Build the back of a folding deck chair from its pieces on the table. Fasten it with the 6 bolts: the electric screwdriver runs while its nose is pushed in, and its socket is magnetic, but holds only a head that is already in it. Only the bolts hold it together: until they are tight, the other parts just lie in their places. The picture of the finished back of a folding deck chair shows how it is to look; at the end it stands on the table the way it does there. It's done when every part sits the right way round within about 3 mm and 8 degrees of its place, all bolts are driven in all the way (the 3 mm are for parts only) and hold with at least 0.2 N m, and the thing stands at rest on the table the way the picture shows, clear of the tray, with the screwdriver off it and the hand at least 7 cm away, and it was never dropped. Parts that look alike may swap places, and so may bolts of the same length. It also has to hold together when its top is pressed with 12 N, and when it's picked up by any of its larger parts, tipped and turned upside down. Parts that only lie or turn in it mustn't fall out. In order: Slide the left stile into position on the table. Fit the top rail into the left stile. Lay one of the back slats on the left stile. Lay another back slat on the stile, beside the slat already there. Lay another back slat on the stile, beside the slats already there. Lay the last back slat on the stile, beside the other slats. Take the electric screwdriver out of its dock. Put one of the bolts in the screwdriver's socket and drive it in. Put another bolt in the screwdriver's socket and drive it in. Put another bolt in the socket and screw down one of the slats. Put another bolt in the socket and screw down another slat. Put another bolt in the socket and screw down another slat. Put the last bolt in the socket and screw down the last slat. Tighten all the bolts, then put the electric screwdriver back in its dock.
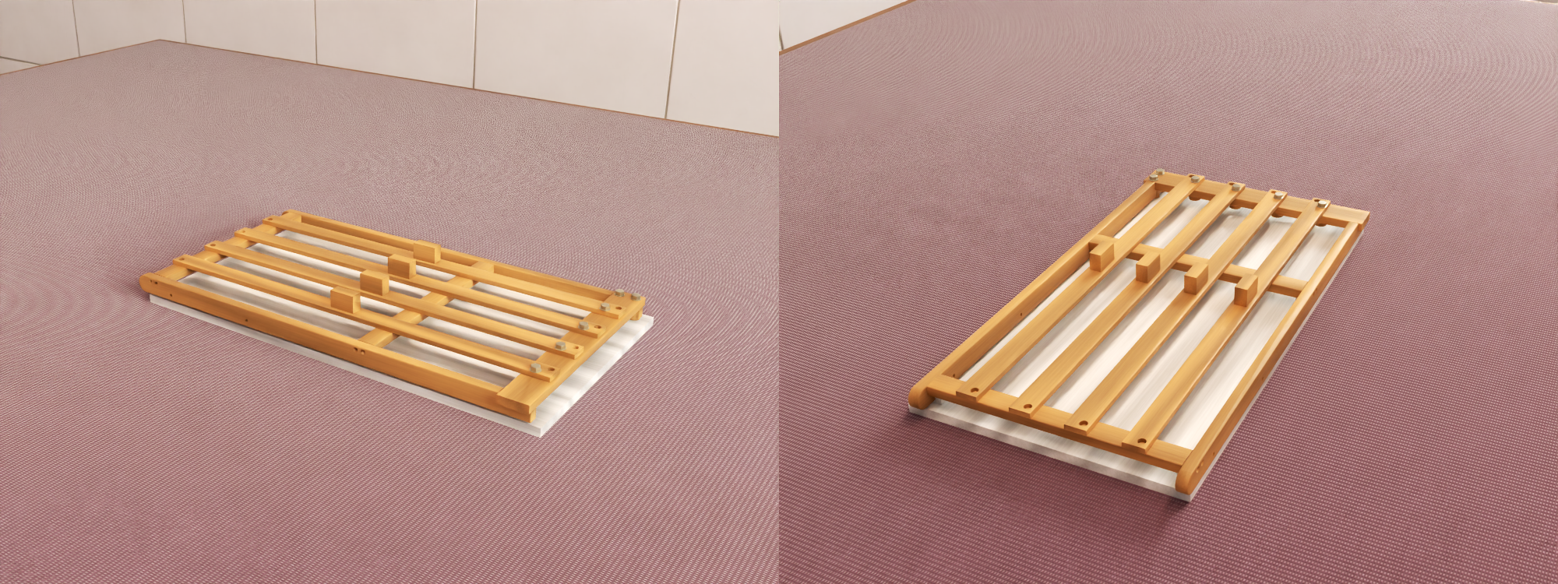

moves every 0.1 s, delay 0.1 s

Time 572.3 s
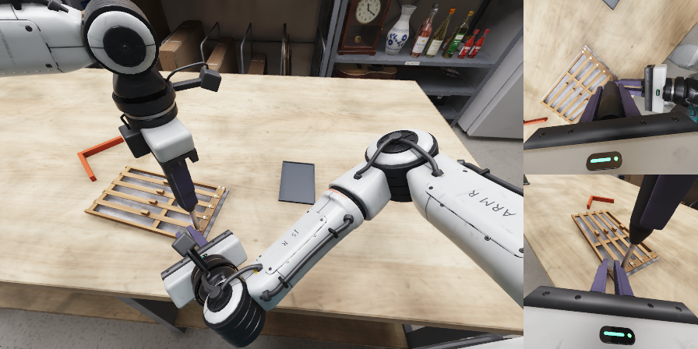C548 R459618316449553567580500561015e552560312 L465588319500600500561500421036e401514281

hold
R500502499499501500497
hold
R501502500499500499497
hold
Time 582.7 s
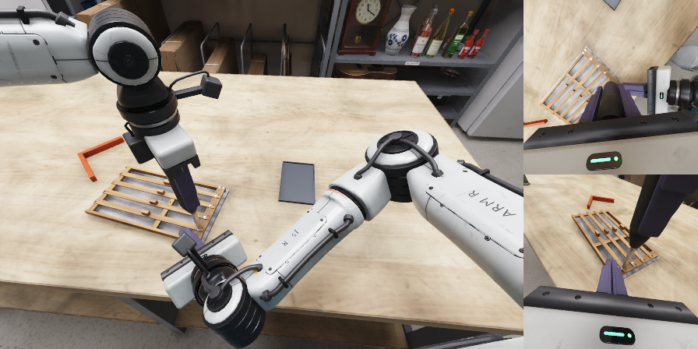C548 R458618316449554567580500560001e552560312 L465591320501600500561500421036e401515282

hold
hold
hold
hold
L501504500
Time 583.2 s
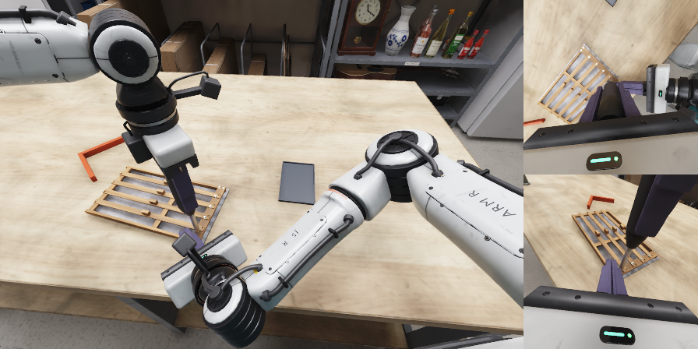C548 R459618316449554567580500560001e552560312 L465591320499600501561501421036e401514282

L499501498
L498498501
L501496501
L499495499
L499493500
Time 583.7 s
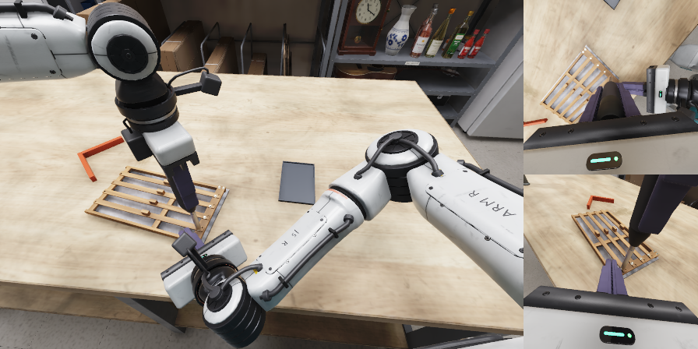C548 R458618316449554567580500560001e552560312 L465589320500600500561500421036e401514282

L500494500
hold
hold
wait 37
L500500500
L501502501
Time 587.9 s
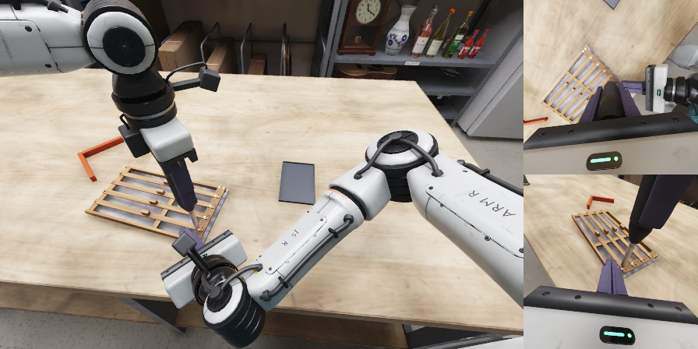C548 R459618316449554567580500560001e552560312 L465588320500600500561500421036e401514281

L501504501
L500503500
L499502500
hold
L500500501
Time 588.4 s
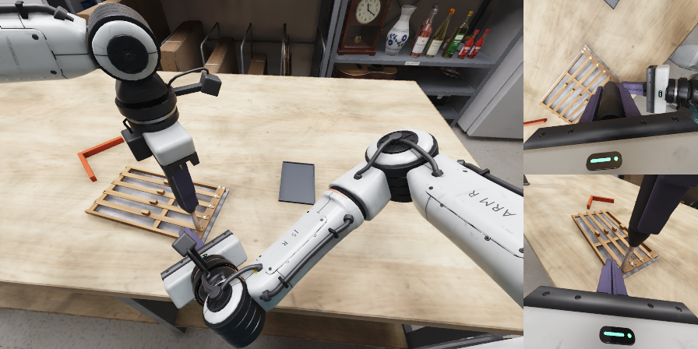C548 R459618316449554567580500560001e552560312 L465590320500600500561500421036e401515282

L500501501
hold
L500502500
hold
L500502499
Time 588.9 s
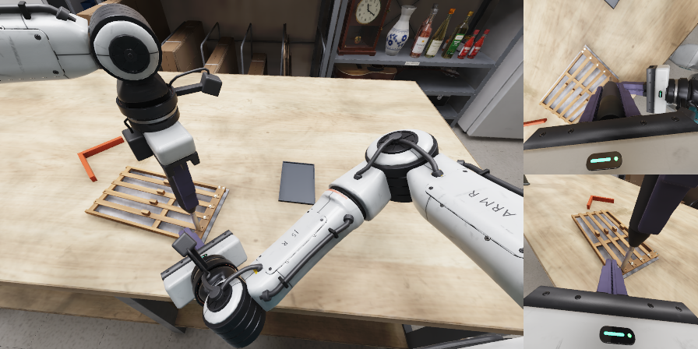C548 R459618316449554567580500560001e552560312 L465590320500600500561500421036e401515282

L500502499
L500503500
L499504500
L499504500
L499505499
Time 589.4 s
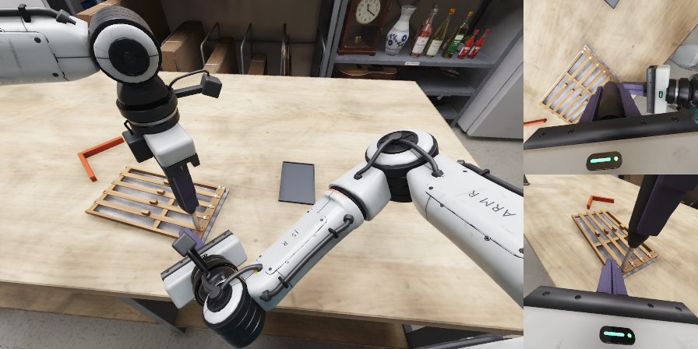C548 R459618316449554567580500560001e552560312 L465591320500600500561500421036e401515282

L499505499
L500504499
L500504499
hold
hold
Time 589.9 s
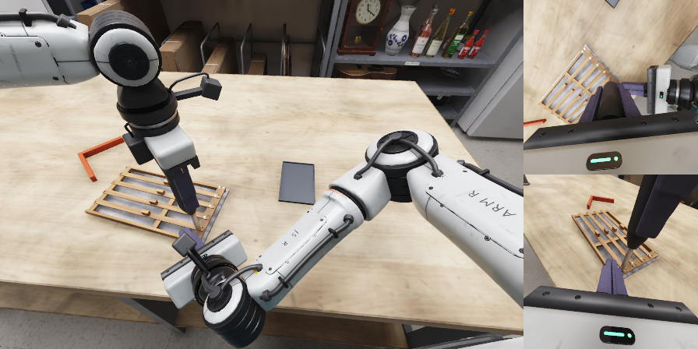C548 R459618316449554567580500560001e552560312 L465591320500600501561501421036e401515282

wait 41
L500502500
L500499501
L500496501
L500496500
L500494500
L500491500
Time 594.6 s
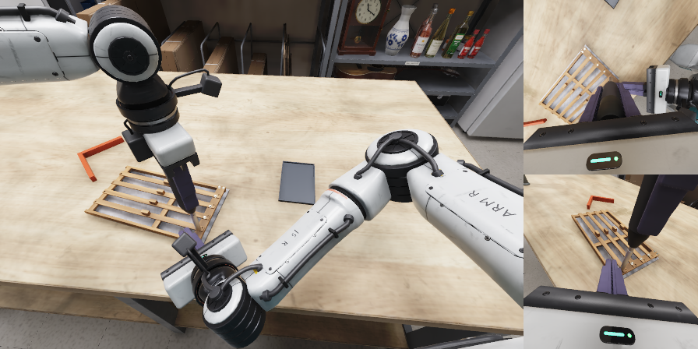C548 R459618316449554567580500560001e552560312 L465590320500600500561500421036e401515282

L500489500
L500492500
R500501499 L500495502
R500497499 L501498504
R501492502 L503499509e507497503
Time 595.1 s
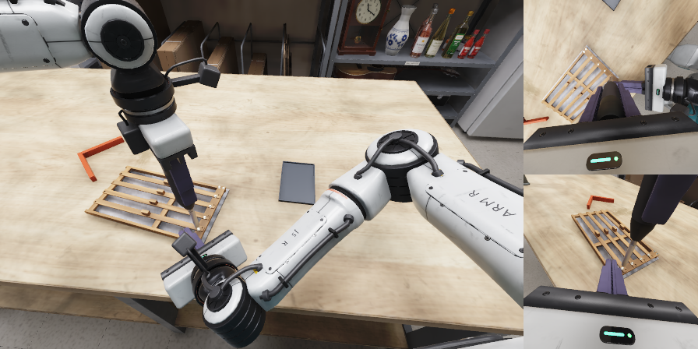C548 R459618316449554567580500560001e552560312 L465587320500600500561500421036e401514281

R502489509 L505499515
R504492515 L505499516
R506498520 L504502513
R505503518 L502503508
R503508509 L501503503
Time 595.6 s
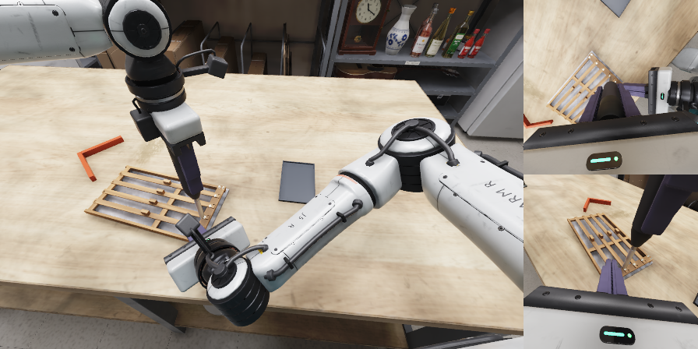C548 R460614322449554567580500560001e556555314 L467587327500600500561500421036e406514284

R501509501
R500507499 L500500500
R500503500
L500499500
hold
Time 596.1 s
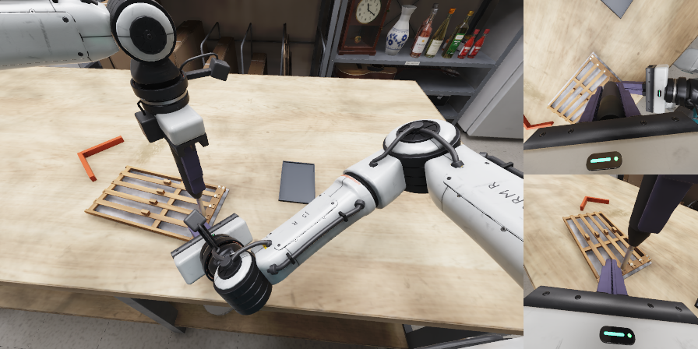C548 R461617324449554567580500560001e558557314 L468588328500600500561500421036e406515285

hold
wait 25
L500499500
L500501500
L500503500
L499503500
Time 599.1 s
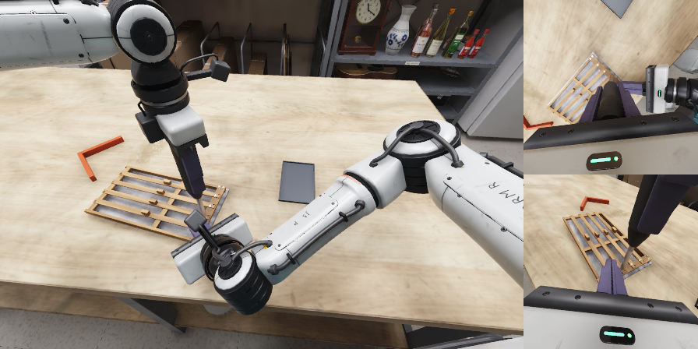C548 R461617324449554567580500560001e558557314 L468589328500600500561500421036e406515285

L498501500
L499500500
L500501501
hold
L500501501
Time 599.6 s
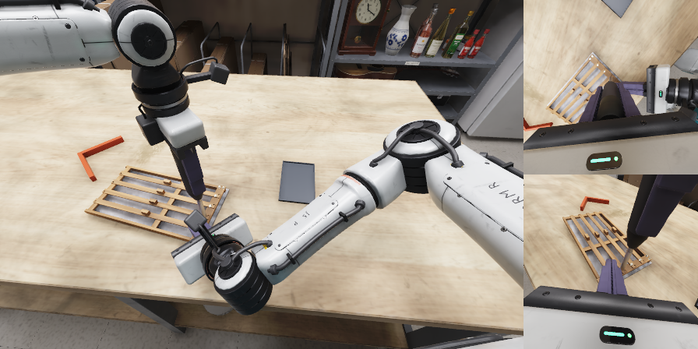C548 R461617324449554567580500560001e558557314 L467590328500600500561500421036e406515285

L500502500
hold
L500502499
L500502499
L500503500
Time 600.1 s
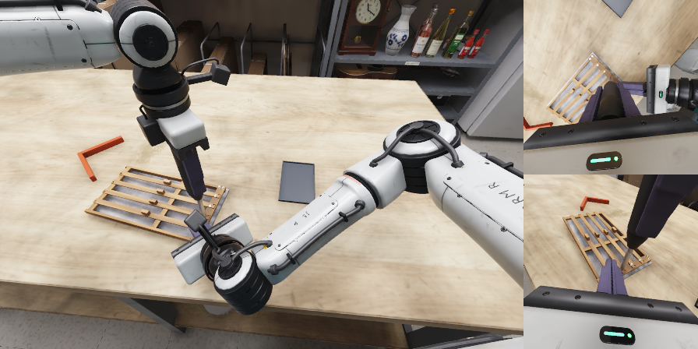C548 R461617324449554567580500560001e558557314 L468590328500600500561501421036e406515285

hold
L499504500
L499505500
L500505500
L500505499
